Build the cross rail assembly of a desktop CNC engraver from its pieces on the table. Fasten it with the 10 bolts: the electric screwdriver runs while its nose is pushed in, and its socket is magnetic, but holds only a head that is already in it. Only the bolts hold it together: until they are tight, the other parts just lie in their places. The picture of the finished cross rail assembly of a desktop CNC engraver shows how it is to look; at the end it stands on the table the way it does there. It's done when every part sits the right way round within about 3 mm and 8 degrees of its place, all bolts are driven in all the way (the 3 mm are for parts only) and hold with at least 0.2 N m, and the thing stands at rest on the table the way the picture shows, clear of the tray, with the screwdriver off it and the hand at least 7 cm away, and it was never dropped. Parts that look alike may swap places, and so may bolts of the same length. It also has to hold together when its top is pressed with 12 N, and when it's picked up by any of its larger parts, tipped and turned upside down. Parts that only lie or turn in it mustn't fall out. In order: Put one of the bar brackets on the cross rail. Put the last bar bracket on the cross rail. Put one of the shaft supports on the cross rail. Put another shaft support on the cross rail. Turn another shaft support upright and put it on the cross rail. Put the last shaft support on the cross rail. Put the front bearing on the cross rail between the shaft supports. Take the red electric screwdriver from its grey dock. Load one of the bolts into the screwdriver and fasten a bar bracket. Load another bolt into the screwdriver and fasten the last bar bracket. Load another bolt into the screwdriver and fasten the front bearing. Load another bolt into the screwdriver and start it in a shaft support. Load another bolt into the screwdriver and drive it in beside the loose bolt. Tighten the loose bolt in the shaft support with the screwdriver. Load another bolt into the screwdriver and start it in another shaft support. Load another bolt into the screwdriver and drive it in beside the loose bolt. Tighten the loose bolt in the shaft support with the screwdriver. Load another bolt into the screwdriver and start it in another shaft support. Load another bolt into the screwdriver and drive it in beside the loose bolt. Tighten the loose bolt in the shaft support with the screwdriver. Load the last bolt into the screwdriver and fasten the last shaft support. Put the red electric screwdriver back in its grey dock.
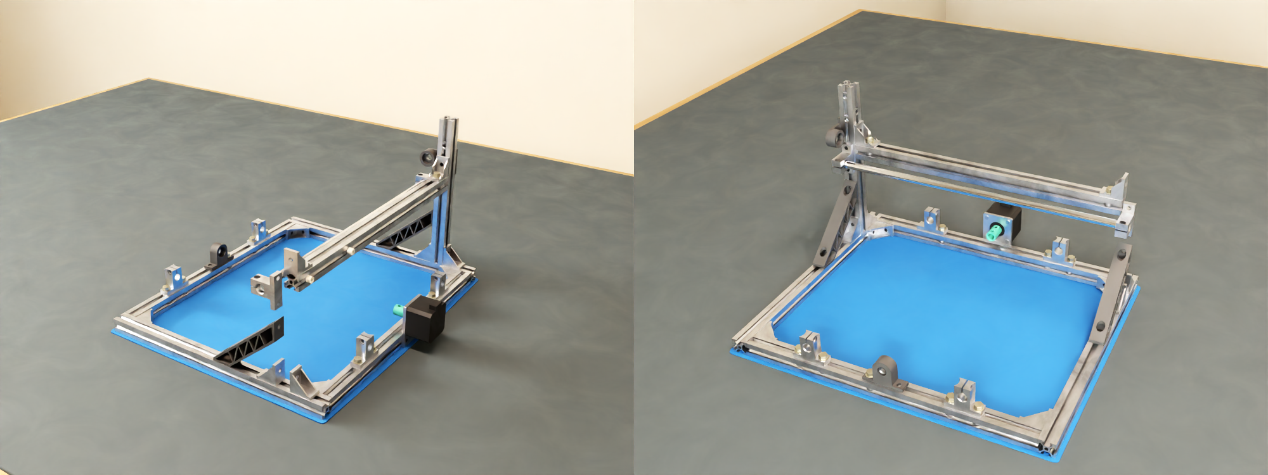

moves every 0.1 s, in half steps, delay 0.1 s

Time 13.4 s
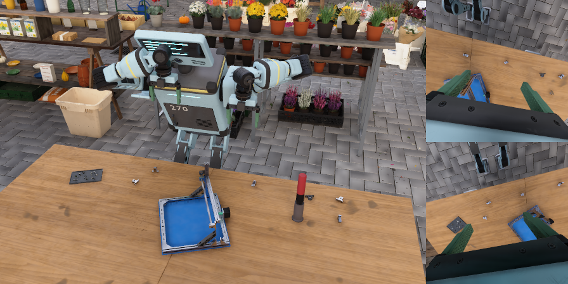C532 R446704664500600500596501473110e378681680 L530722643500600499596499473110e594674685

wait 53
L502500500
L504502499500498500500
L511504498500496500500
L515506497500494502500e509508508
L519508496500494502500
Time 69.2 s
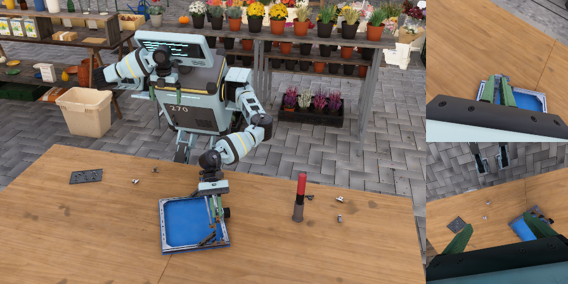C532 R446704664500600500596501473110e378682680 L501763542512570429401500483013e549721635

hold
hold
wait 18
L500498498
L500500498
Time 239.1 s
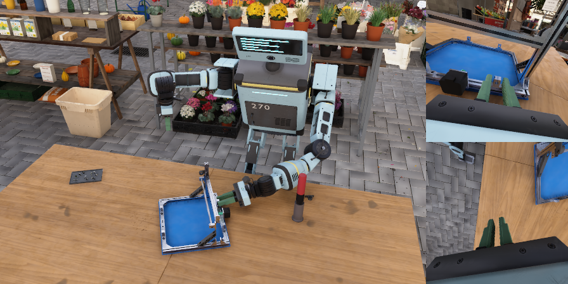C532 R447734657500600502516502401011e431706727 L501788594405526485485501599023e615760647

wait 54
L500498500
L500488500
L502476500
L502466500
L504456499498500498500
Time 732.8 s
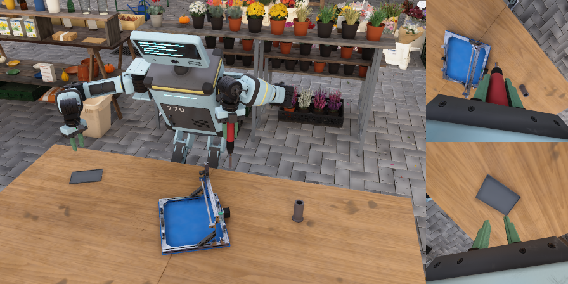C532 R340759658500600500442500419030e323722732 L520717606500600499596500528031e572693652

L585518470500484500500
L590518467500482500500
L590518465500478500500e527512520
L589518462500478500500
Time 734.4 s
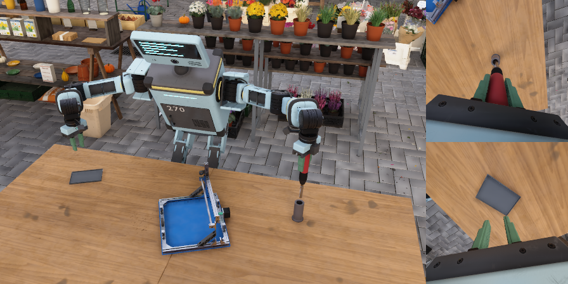C532 R340759658500600500442500419030e323722732 L585734576499600502572500570031e568699648

L499500496
hold
hold
hold
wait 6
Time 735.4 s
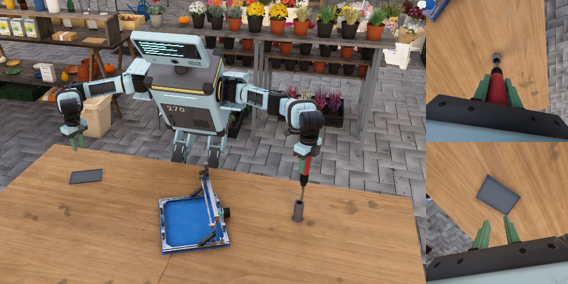C532 R340759658500600500442500419030e323722732 L585735576500600501572499570031e567699647

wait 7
L498500502
L493508505
L491522506
L495540505e528518516
L500554502
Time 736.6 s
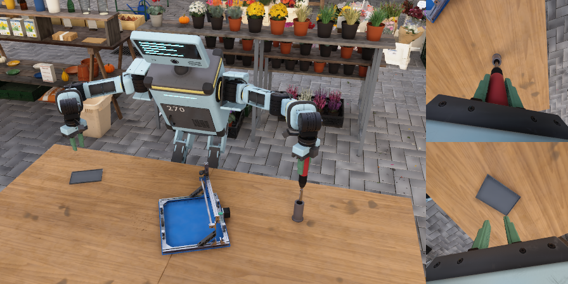C532 R340759658500600500442500419030e323723731 L584738576500600501572499570031e572702650

L500558498
L498552498
L498548500
L498536500
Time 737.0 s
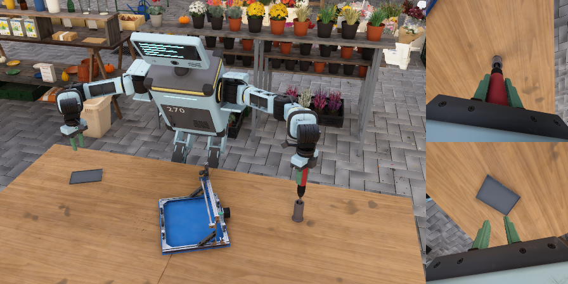C532 R340759658500600500442500419030e323723731 L584751576500600501572499569031e575707651

L500526500
L500514502
hold
hold
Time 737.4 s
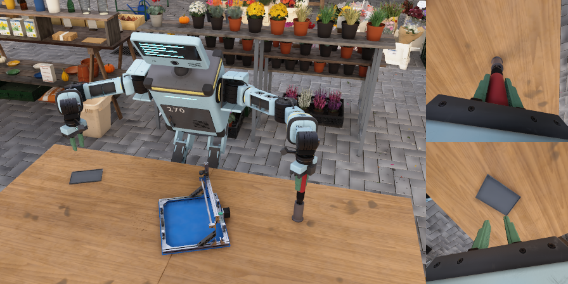C532 R340759658500600500442500419030e323723731 L584756576499600501572500569031e576709652

L500498500
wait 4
L500500500
L498506500
L498508502
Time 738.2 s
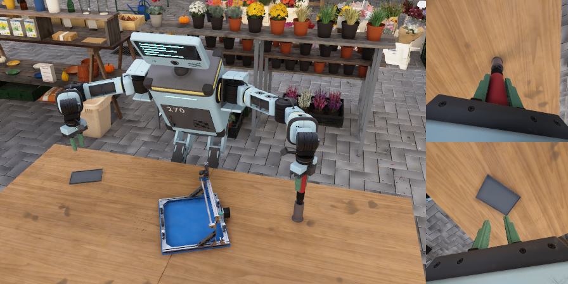C532 R340759658500600500442500419030e323723731 L584757576499600501572500569031e576710652

L500510502
L500508500
L500508500
L500508498
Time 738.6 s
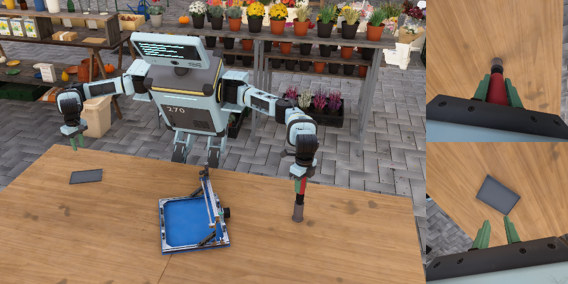C532 R340759658500600500442500419030e323723731 L584759576500600502572499570031e577711652

L500510498
L500498500500500500500
L498498498
hold
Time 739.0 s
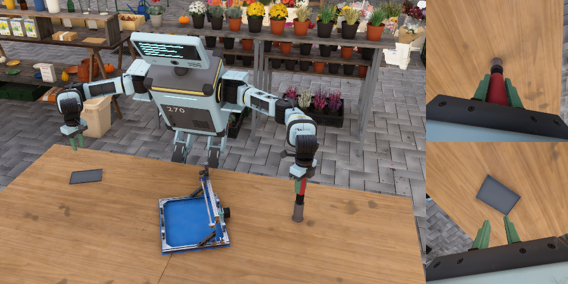C532 R340759658500600500442500419030e323723731 L584759576500600502572499570031e577711652

hold
hold
hold
hold
L498500498498500502529
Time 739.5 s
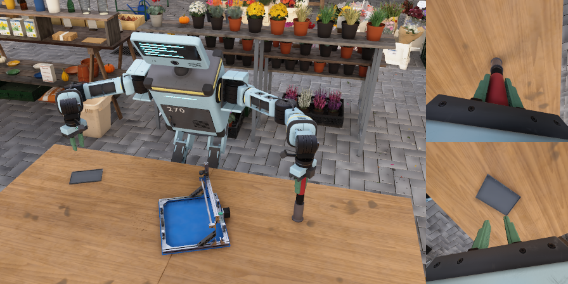C532 R340759658500600500442500419030e323723731 L584759576500600502572499570031e576711651

hold
hold
hold
hold
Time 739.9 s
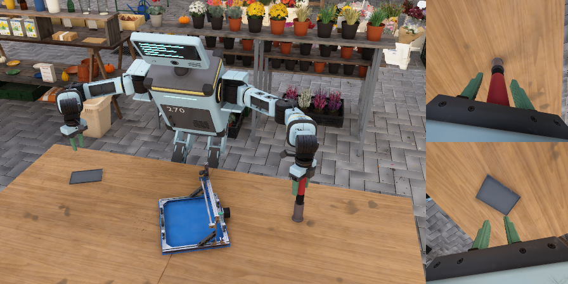C532 R340759658500600500442500419030e323723731 L583759576499600501572500570060e577711652

hold
L500492500
L500474502
L500450502
L500430502
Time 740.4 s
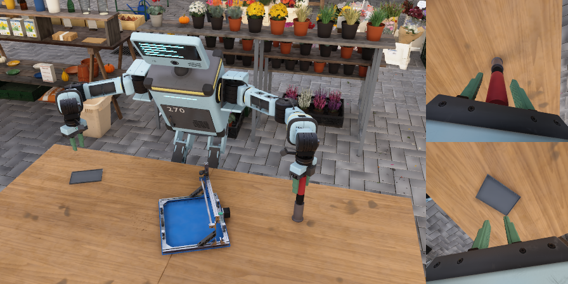C532 R340759658500600500442500419030e323723731 L584754576499600501572500570060e576709652

L502426502
L502434502
L500448500
L498464500
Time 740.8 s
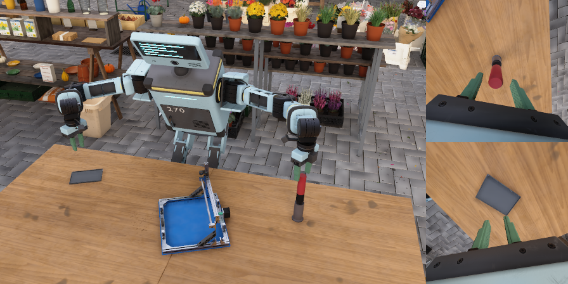C532 R340759658500600500442500419030e323723731 L584740577499600501572500570060e573703650

L500478500
hold
hold
hold
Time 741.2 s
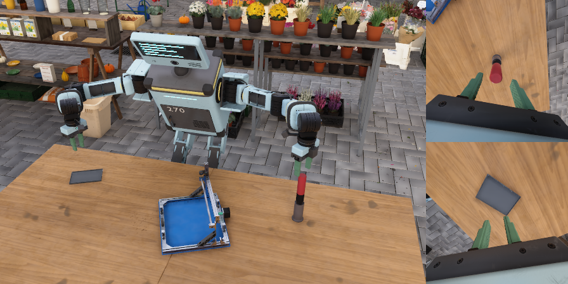C532 R340759658500600500442500419030e323723731 L584737577499600501572500570060e571701649

hold
hold
hold
hold
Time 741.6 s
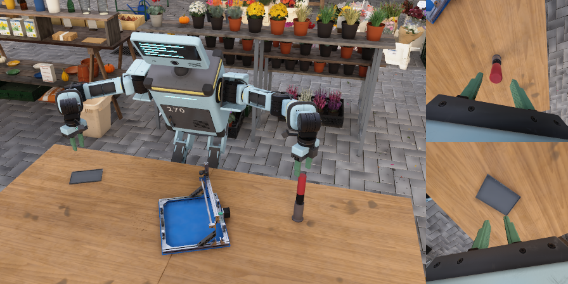C532 R340759658500600500442500419030e323723731 L584737577499600501572500570060e571701649

hold
hold
hold
hold
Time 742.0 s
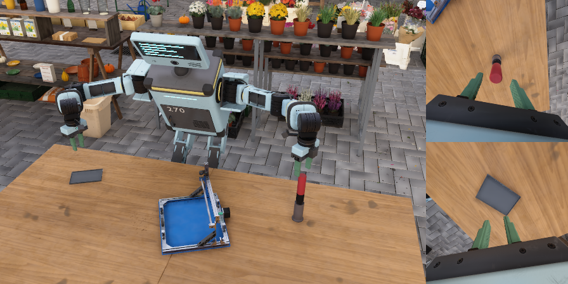C532 R340759658500600500442500419030e323723731 L584737577499600501572500570060e571701649

done
